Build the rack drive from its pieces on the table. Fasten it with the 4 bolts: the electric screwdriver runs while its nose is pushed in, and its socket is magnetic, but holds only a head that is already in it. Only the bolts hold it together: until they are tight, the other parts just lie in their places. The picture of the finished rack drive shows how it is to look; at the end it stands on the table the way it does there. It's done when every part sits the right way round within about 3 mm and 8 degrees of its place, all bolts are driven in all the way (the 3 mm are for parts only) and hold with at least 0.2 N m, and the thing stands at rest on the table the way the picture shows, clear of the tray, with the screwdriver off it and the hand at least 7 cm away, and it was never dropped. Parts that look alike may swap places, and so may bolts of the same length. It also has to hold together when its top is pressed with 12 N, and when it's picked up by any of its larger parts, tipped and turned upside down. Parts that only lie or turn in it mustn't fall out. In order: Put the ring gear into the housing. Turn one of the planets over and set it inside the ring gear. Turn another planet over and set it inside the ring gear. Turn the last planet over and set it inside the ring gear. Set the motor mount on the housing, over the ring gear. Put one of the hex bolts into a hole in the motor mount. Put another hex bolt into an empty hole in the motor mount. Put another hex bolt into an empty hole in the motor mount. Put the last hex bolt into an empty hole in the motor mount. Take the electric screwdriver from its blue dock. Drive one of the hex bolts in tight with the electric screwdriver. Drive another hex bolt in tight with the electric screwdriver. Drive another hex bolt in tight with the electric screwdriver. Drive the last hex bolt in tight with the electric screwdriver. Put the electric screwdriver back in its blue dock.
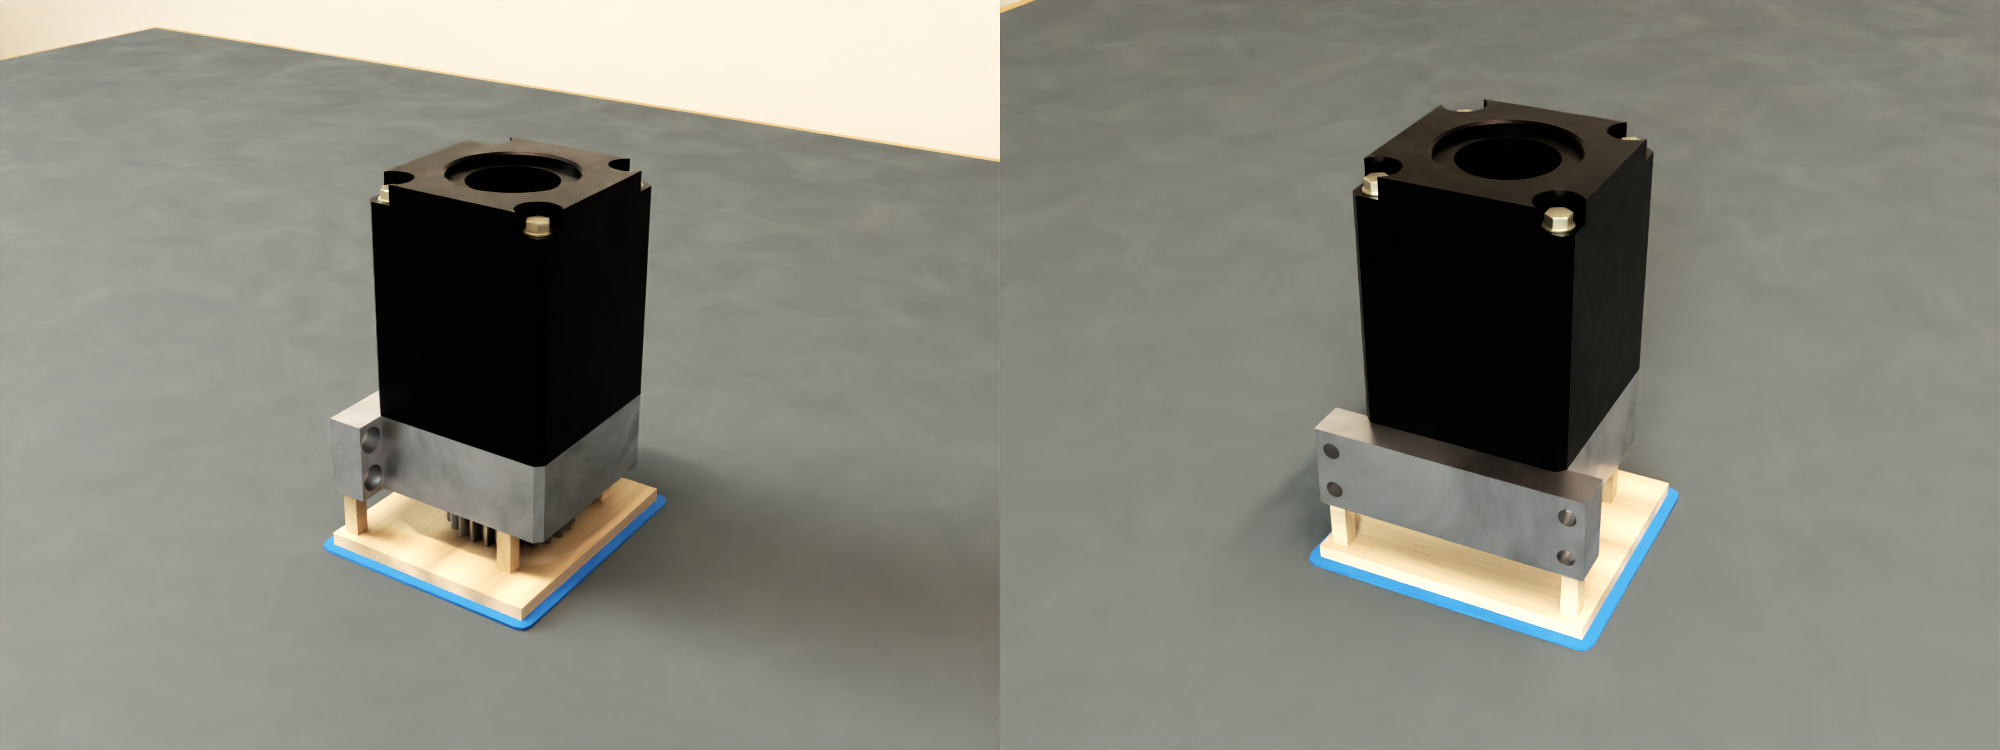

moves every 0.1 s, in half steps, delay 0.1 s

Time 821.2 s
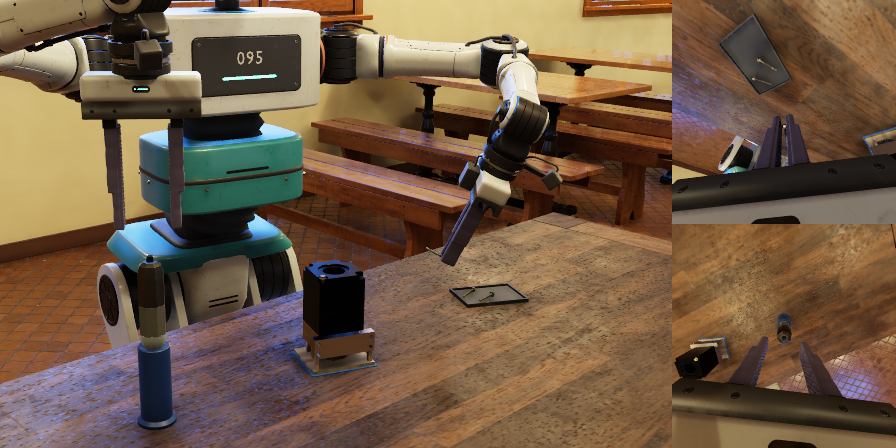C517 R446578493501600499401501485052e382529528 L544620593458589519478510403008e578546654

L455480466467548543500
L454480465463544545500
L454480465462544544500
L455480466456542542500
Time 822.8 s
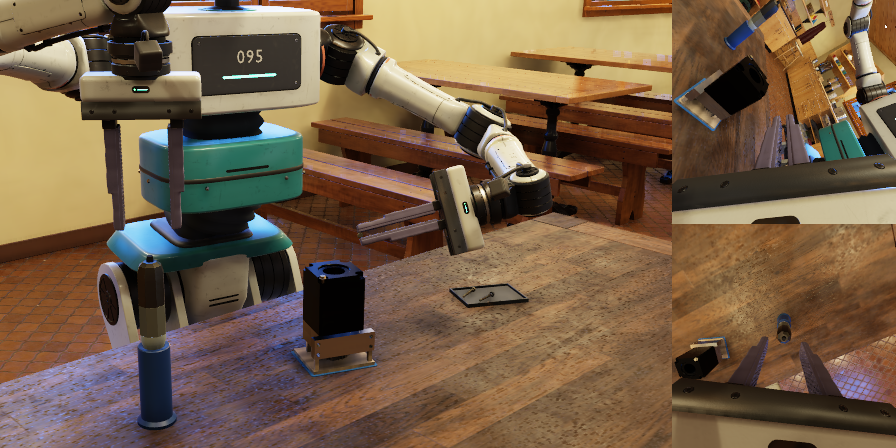C517 R446578493501600500401501485052e382529528 L507600564403519485476414544008e568579647

L463478460430486507500
L464478461430482503500
L464478461431478498500
L464478461433474492500
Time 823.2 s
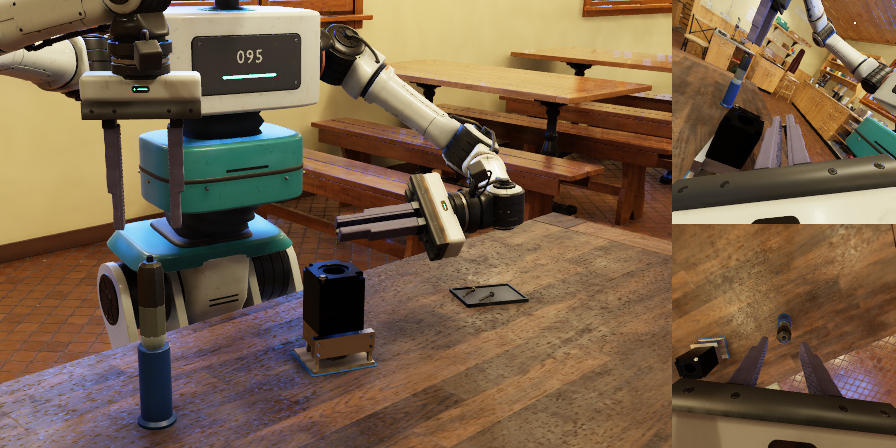C517 R446578493501600500401501485052e382528528 L499596555406503466470447579008e563589651

L466480462434472488500
L469486464439472484500
L472494467448472483500
L481508476464480488500e473532510
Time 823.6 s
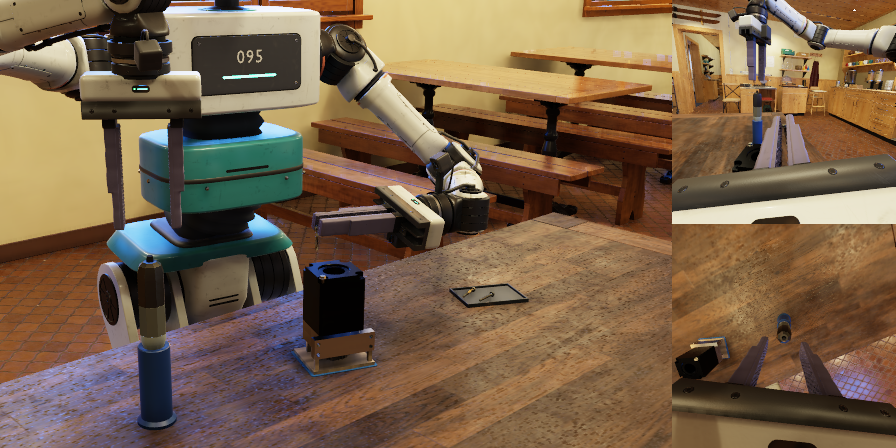C517 R446578493501600499401501485052e382528528 L492593546415493448449490585008e556598656

L488520486479490494500
L496518495491496498500
L498508499498498499500
hold
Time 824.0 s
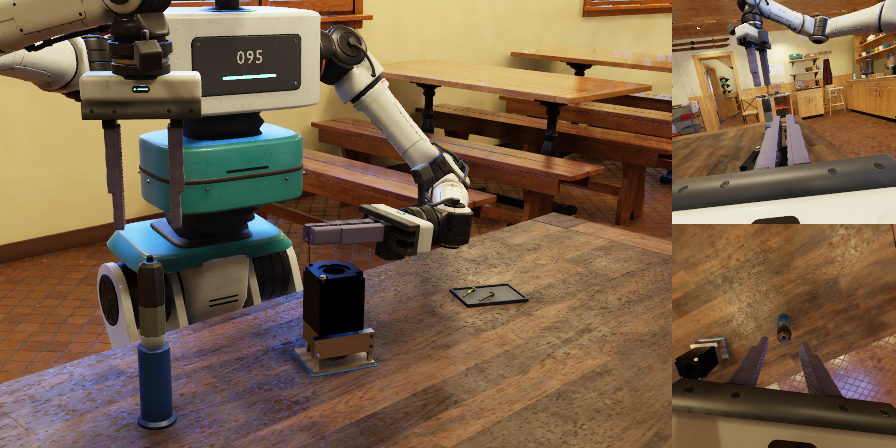C517 R446578493501600499401501485052e382529528 L490596544417490445444499583008e553602656

hold
hold
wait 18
L500502500
L500506500502500501500
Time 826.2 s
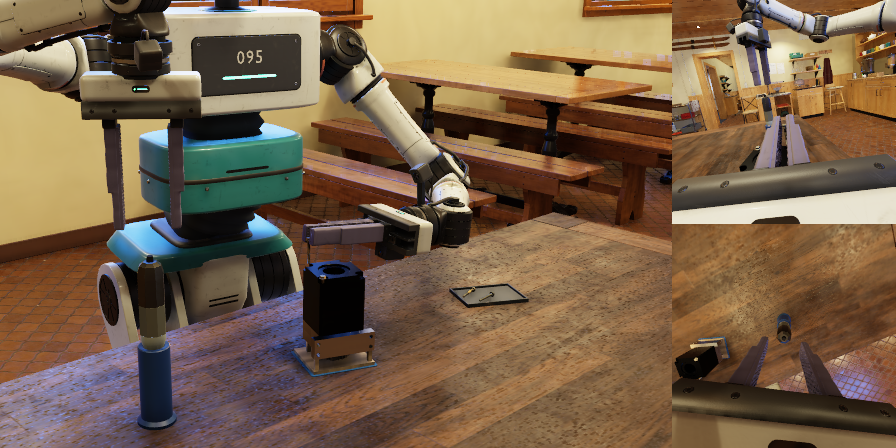C517 R446578493501600499401501485052e382529528 L490596544417491445445499583008e553601656

L500510500
L500510500502500501500
L500508500
L500506500
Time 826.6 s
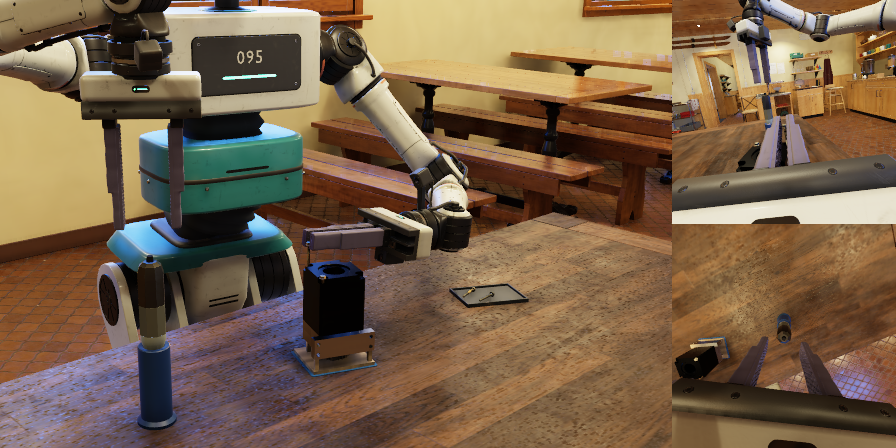C517 R446578493501600499401501485052e382529528 L490598544417491445445498583008e552602656

L500504500
L500504500
hold
L498502499
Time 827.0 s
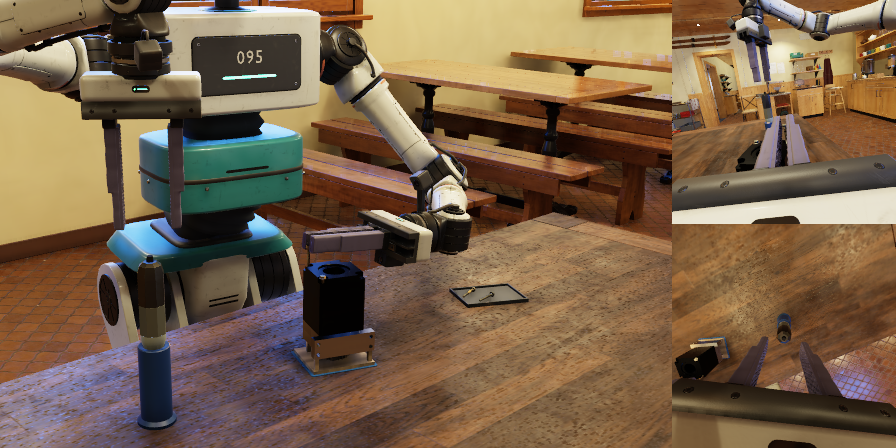C517 R446578493501600499401501485052e382529528 L490599544417491445445498583008e552602656

hold
L501502498
L503500500
L502500501
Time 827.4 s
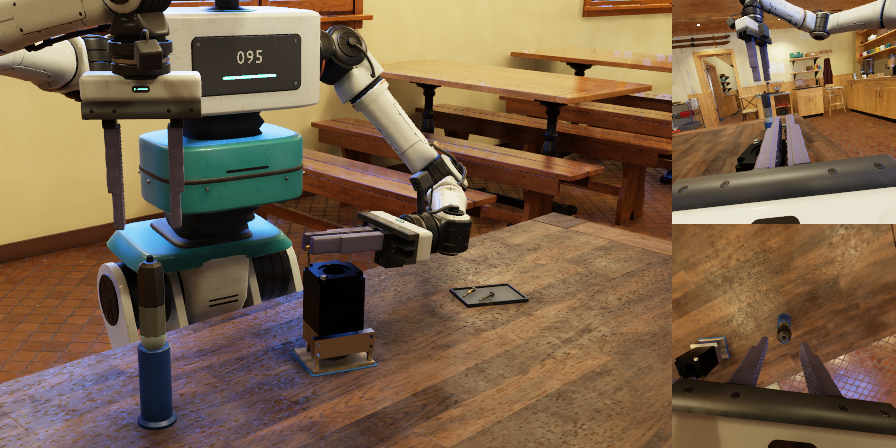C517 R446578493501600499401501485052e382529528 L490599544417491445445498583008e552602656

L500500503
hold
L499500502
L498500499
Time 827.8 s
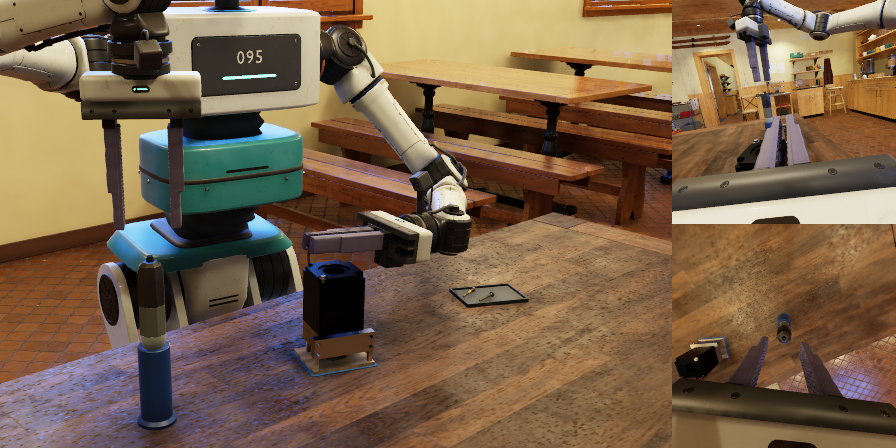C517 R446578493501600499401501485052e382529528 L490599544417491445444498583008e552602657

hold
L500502500
hold
L500502500
hold
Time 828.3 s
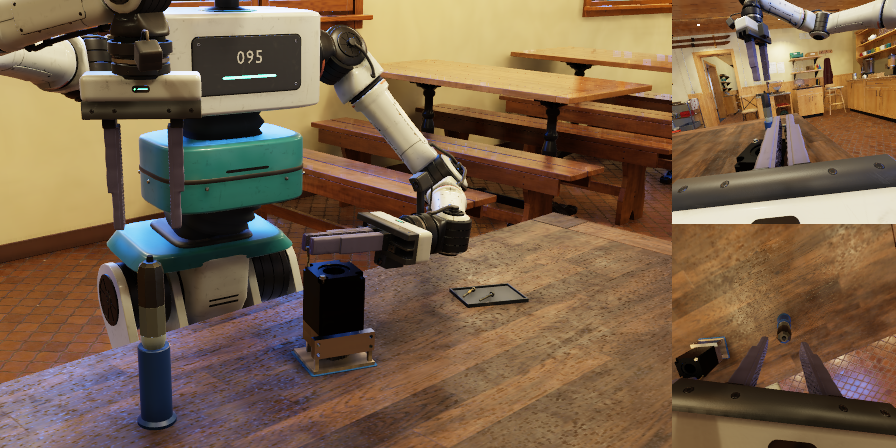C517 R446578493501600499401501485052e382529528 L490599544417491445445498583008e552603657

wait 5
L502502501
L500506500
L501510498
L500512500
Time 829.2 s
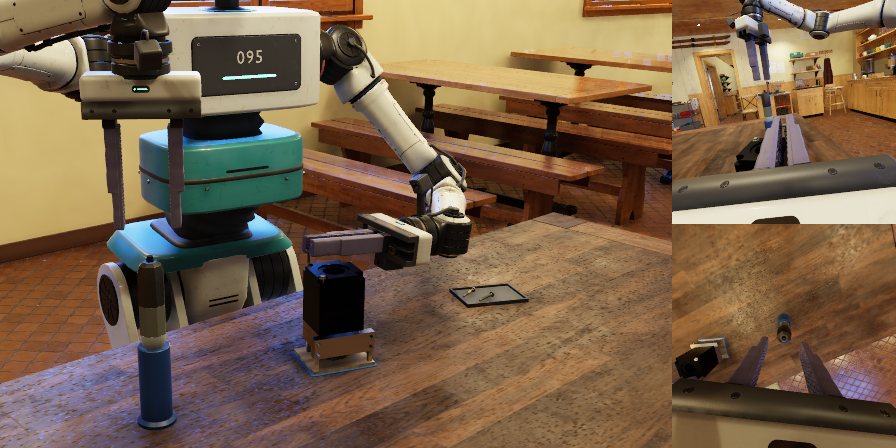C517 R446578493501600499401501485052e382529528 L490601544417491445445498583008e551603656

L500512500
hold
hold
hold
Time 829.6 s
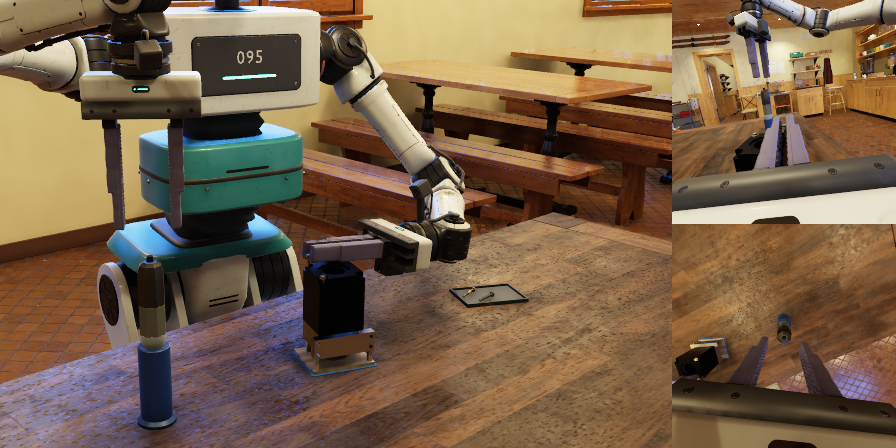C517 R446578493501600499401501485052e382529528 L490602544417491445445498583008e551603656

hold
hold
hold
L500502500500500500515
L500502500500500500510
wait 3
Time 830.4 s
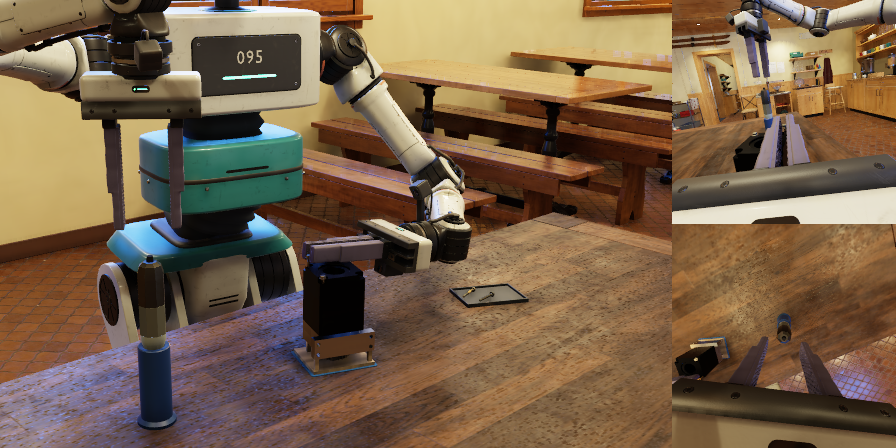C517 R446578493501600499401501485052e382529528 L490603544417491445445498583023e551603656

hold
hold
hold
hold
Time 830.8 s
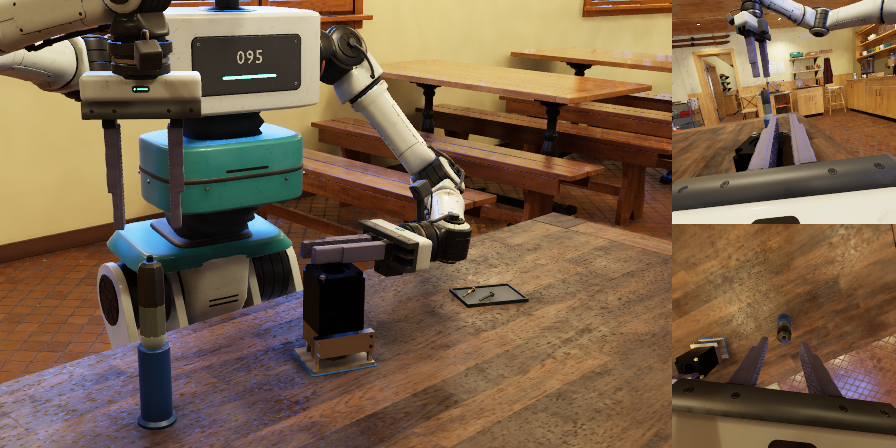C517 R446578493501600499401501485052e382529528 L490603544417491445445498583018e551603656

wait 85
L500496500503500500500
L502482501504502501500
L508468506509504502496
L523464520529508504500
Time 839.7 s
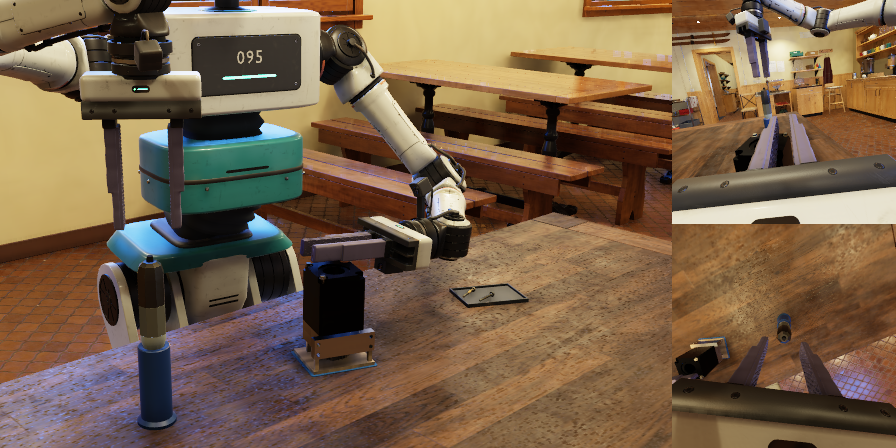C517 R446578493501600499401501485052e382529528 L490600545417492445445495584018e553601656

L538468533551512509500
L546478542564512511500
L549488545571510509500
L551492546572508507500
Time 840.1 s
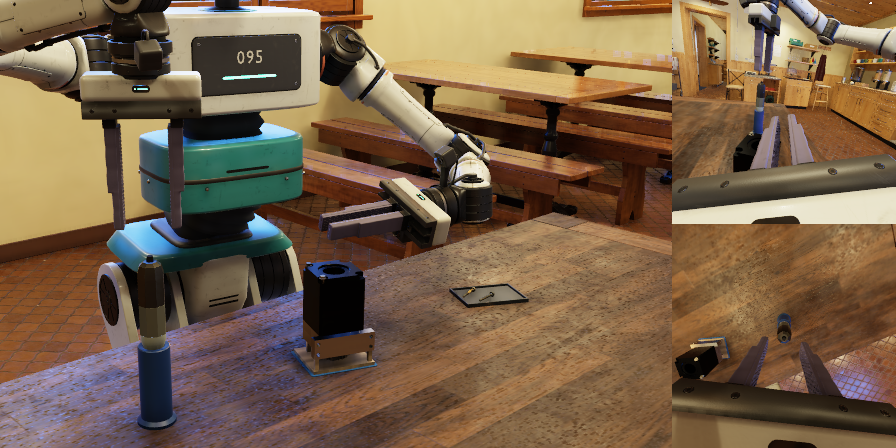C517 R446578493501600499401501485052e382529528 L499594552413508451453460578014e567586660

L553494545572504504500
L555496547573496500500
L556496545572488497500
L555498544572484497500
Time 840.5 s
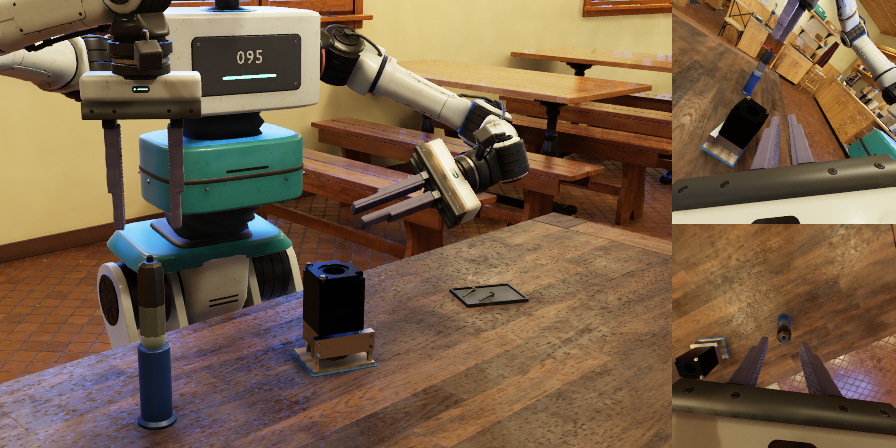C517 R446578493501600499401501485052e382529528 L511592562413531461453424545014e575570663

L553502543571480496500e519434514
L554508541569476492500
L554514541567472491500
L553520540564466491500
